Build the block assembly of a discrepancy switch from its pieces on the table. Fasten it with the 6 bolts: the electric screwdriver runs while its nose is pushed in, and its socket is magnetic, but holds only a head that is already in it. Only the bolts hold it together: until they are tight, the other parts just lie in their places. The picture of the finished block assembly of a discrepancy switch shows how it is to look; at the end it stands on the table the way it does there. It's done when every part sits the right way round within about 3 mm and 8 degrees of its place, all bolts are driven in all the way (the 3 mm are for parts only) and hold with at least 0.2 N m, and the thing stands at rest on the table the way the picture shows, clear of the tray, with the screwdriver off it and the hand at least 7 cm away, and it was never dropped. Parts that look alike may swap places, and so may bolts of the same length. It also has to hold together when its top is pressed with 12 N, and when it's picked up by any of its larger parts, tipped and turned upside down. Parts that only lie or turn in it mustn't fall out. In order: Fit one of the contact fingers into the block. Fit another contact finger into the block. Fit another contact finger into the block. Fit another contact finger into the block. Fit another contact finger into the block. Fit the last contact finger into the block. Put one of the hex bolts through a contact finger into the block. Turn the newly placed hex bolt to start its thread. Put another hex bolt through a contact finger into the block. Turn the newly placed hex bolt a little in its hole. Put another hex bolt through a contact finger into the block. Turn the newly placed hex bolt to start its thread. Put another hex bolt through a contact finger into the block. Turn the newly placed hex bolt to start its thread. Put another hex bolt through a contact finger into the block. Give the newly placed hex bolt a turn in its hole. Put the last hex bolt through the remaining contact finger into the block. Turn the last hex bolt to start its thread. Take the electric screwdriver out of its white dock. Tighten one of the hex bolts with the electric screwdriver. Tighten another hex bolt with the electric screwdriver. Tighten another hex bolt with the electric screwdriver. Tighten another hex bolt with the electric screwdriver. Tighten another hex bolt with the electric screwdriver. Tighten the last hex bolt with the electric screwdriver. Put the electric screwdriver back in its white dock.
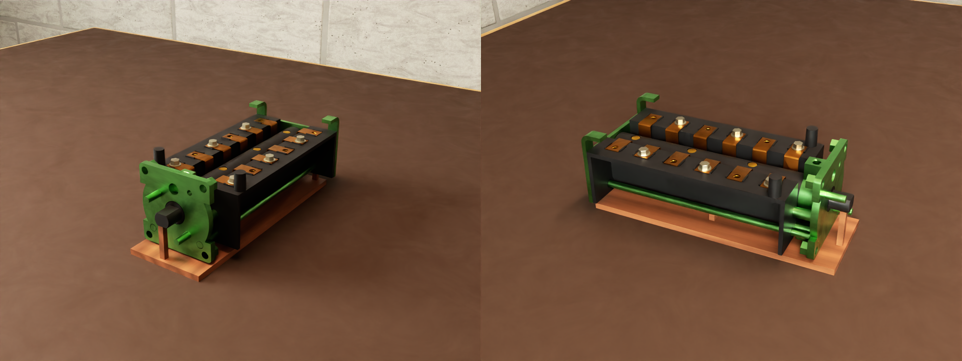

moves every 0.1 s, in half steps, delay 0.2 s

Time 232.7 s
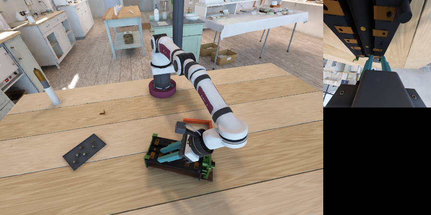C542 R496614318431570519475502403024

hold
R500502500
hold
hold
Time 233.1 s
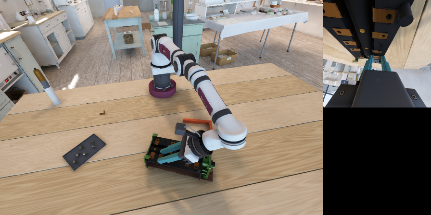C542 R496614318431570518476501403024

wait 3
R500500500500500500514
R500500500500500500503
hold
R500500500500500500494
